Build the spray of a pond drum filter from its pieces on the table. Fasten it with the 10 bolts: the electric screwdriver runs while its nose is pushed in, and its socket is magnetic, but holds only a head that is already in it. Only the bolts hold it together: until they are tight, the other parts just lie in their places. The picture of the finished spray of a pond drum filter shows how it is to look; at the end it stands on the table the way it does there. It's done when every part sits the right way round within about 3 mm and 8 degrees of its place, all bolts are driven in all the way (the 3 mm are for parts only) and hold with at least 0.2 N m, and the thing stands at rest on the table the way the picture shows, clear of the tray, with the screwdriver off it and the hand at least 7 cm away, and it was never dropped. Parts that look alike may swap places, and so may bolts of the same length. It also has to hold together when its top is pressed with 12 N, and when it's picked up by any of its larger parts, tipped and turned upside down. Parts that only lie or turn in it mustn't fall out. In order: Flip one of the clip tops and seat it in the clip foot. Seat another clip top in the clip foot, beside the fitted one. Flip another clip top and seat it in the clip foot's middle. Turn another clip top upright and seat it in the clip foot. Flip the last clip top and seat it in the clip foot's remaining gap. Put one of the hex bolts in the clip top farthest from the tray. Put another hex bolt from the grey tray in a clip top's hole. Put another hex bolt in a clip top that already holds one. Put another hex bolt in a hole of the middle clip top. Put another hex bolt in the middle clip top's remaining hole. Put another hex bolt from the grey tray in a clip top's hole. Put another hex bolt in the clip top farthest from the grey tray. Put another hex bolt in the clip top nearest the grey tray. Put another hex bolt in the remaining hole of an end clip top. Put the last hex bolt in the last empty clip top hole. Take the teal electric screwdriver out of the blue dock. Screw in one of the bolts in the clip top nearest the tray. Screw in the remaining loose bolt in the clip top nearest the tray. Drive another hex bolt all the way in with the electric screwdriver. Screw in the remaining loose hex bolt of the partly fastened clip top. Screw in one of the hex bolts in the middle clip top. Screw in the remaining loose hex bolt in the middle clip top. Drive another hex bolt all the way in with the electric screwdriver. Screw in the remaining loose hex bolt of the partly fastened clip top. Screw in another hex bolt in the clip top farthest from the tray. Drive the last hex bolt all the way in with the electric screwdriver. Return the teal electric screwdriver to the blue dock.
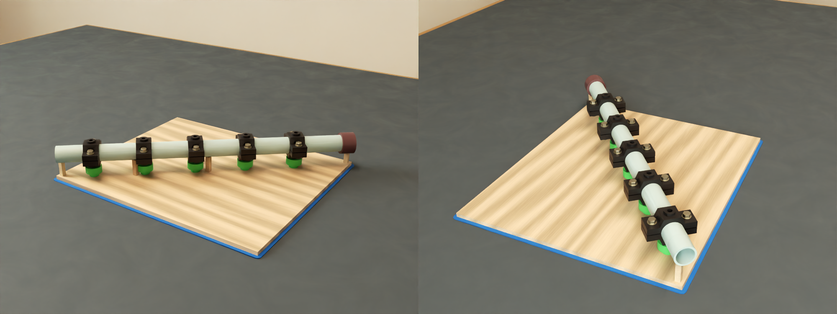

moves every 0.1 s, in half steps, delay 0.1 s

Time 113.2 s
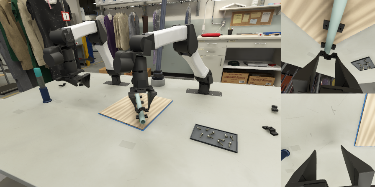C524 R422571435502600503593499463075 L500580383508594466599496513049

L498498501
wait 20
L496500502499500503500
L495504503
L495508503
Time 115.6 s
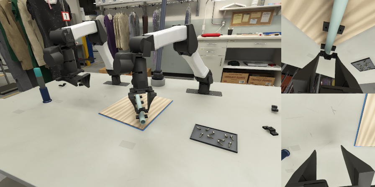C524 R422571435502600503593499463075 L499581383508594467599496513049

L497506499
L498504501499500503500
L496504506
L497502504
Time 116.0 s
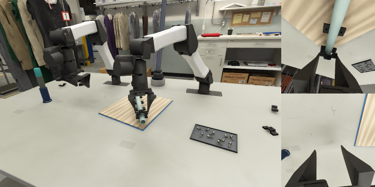C524 R422571435502600503593499463075 L499583383508594467599496513049

L495500503
L495500503
L496502502
L496504502
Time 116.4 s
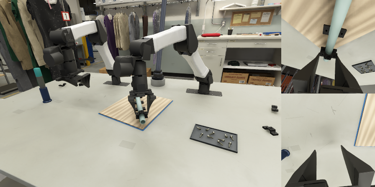C524 R422571435502600503593499463075 L499584383508594466599497513049

L497504504
L498502501
hold
hold
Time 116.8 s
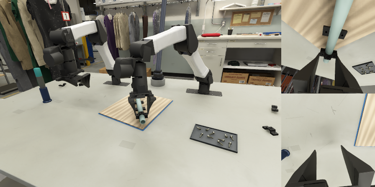C524 R422571435502600503593499463075 L499585383508594466599497513049

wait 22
L498500501
hold
L496500502
L496500502
L495500504500500500514
L500498500500500500513
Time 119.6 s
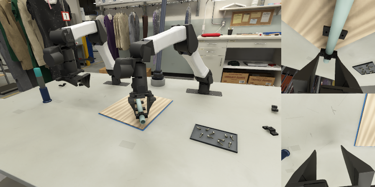C524 R422571435502600503593499463075 L499586383508594466599497513049

hold
L496500502
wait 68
L498498501
L500492500
L502488499501500497500
